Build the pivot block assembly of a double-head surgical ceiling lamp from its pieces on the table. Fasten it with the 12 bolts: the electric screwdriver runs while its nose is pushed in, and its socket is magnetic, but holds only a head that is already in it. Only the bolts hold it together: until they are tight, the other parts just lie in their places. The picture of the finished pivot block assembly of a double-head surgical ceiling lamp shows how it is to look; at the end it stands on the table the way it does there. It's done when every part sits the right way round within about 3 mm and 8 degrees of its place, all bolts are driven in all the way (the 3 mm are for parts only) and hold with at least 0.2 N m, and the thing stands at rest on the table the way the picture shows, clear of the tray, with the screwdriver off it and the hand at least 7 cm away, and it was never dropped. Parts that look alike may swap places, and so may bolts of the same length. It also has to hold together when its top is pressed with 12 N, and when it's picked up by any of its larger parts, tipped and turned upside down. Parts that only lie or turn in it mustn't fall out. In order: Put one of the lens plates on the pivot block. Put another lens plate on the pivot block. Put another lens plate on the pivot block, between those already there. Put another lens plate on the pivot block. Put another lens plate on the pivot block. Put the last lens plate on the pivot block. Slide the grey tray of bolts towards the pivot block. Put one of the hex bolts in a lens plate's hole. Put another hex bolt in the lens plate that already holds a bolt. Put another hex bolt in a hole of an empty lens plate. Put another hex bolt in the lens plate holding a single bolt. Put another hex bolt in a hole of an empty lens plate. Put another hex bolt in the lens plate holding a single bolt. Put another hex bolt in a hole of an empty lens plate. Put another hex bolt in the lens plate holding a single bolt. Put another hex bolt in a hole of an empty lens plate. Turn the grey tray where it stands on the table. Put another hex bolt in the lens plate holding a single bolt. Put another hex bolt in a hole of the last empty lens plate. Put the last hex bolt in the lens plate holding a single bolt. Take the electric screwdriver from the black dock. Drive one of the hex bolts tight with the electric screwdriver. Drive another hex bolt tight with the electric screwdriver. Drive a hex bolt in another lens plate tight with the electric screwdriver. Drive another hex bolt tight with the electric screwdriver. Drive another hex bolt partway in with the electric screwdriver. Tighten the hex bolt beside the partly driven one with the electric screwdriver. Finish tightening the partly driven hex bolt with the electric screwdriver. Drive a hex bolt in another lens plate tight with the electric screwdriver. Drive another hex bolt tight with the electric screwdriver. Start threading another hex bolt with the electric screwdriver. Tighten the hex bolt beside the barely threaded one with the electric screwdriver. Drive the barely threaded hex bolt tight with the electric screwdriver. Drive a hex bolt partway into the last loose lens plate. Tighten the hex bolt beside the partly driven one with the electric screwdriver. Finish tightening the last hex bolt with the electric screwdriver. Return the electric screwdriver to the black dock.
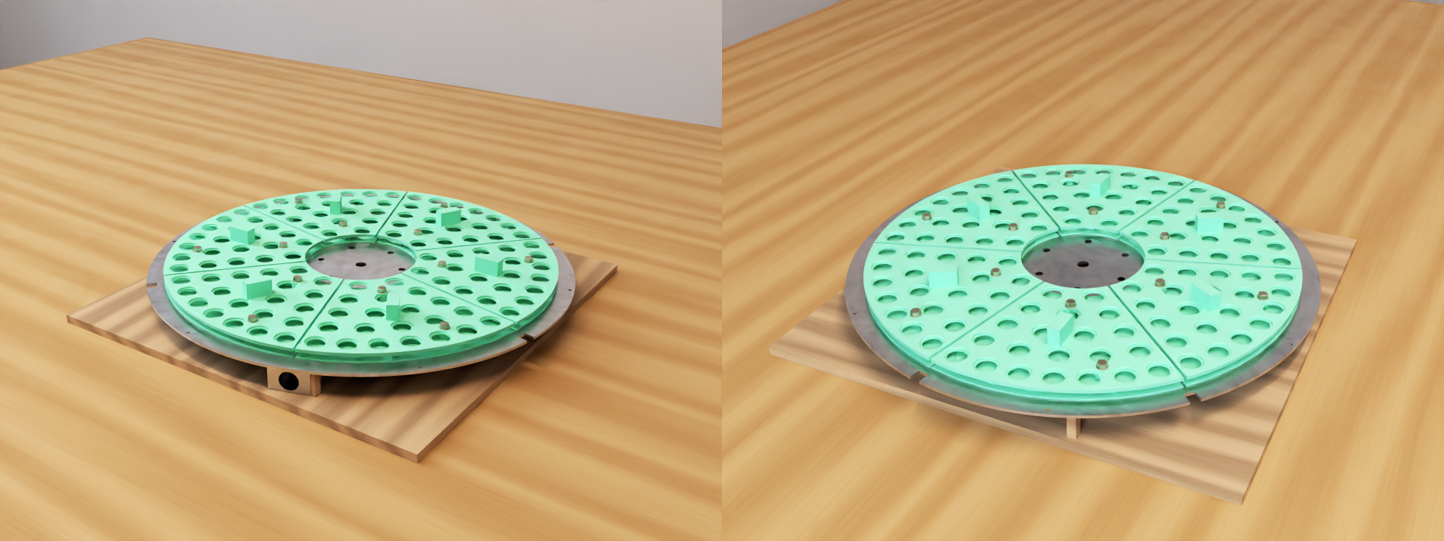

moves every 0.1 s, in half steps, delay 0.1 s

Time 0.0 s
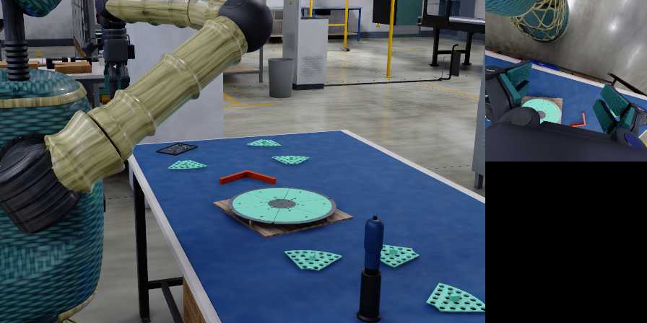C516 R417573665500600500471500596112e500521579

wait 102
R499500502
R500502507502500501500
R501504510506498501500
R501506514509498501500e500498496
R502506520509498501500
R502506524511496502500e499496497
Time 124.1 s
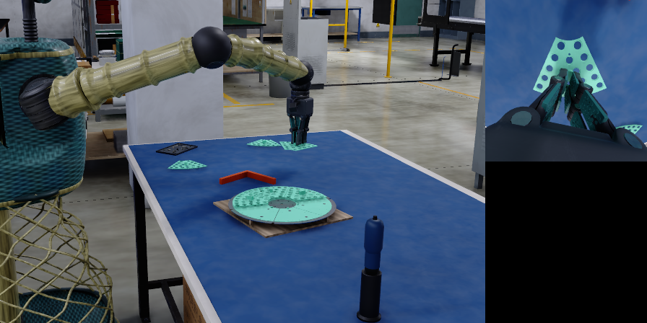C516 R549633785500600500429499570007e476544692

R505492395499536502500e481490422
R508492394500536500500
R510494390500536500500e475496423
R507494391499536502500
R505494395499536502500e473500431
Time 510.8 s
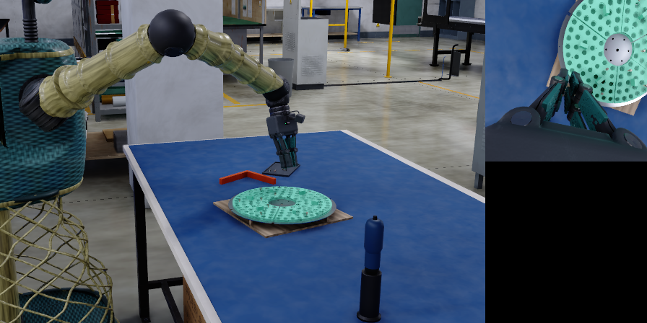C516 R535635719513597477411501454006e453535646

R493502420525558510500
R491502423522558506500e459540423
R490500425518560501500
R488502424514560499500
R486502428510562499500e453532438
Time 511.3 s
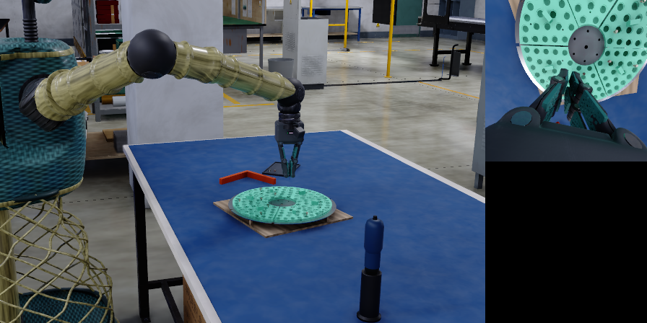C516 R533636697500600496400500507006e441545626

R484500428505562499500
R486500428503562499500
R490500430500562500500e463522460
R490502437499560502500
R490504441497556501500
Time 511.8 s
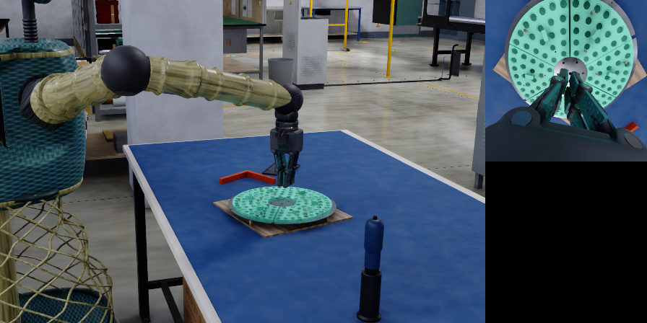C516 R530636677500600501421500561006e430552613

R491510451497546501500
R492516461499538502500e483522481
R495520472500528500500
R498524480498520499500
R499522490498512499500
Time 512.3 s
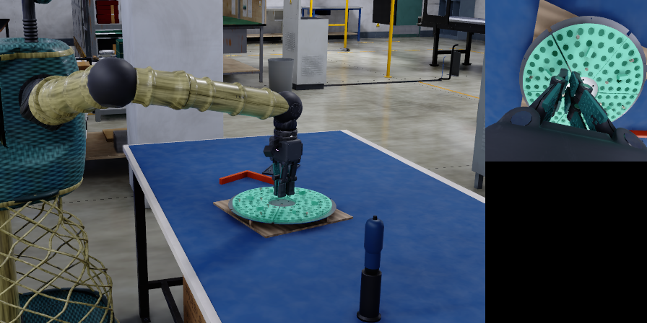C516 R528641666500600501448499586006e425557608

R499520497
R499516502
R498510503
R498506503
hold
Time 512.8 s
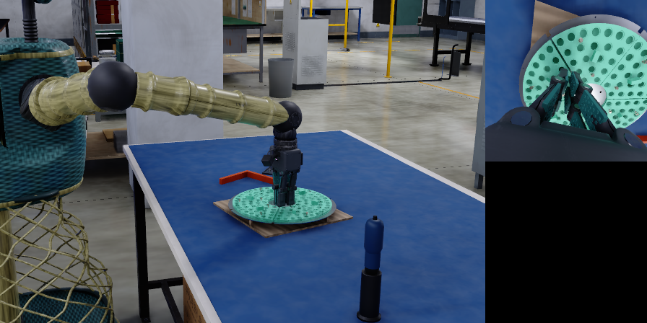C516 R528646665500600500452500587006e426558609

R499500502
hold
hold
hold
hold
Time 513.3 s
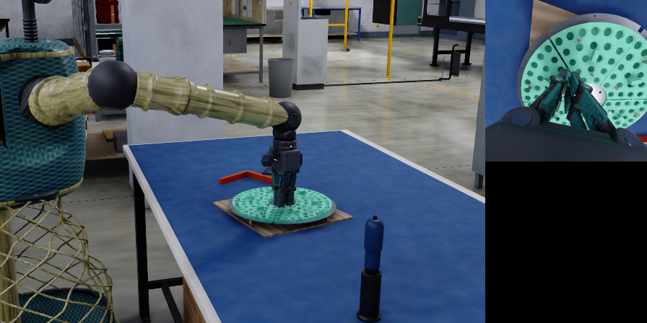C516 R528646665500600500451500587006e426558609

hold
hold
hold
hold
hold
hold
